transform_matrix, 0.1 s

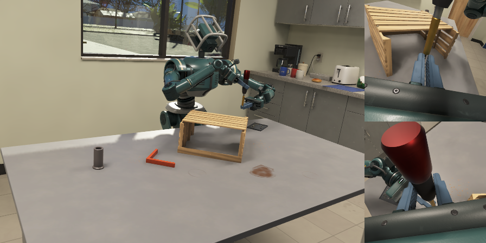R 477 4 297, 53 68 -50, 79 -61 1, 29. L 470 10 175, 13 -97 -19, -99 -13 0, 5. Base. Camera 1801 -1319 589, -79 54 -28, 54 84 8
right matrix: 0.299 0.790 0.534 0.477 0.395 -0.613 0.684 0.004 0.868 0.006 -0.496 0.297; gripper: 0.029
left matrix: 0.021 -0.991 0.130 0.470 -0.184 -0.132 -0.974 0.010 0.983 -0.004 -0.185 0.175; gripper: 0.005
base: 0.000 0.000 0.000

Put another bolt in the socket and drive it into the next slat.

right matrix: 0.295 0.791 0.536 0.477 0.394 -0.612 0.686 0.004 0.870 0.009 -0.492 0.297; gripper: 0.000
left matrix: 0.020 -0.992 0.128 0.470 -0.184 -0.130 -0.974 0.010 0.983 -0.004 -0.185 0.172; gripper: 0.007
